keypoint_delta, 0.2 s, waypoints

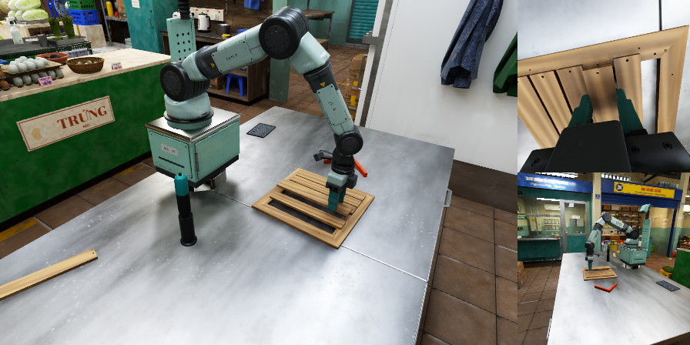R 258 591 773, 0 100 0, -60 0 -80, 38. Camera 649, 1 53 85, 100 -2 0

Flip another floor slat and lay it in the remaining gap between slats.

R502513498494501493506501509
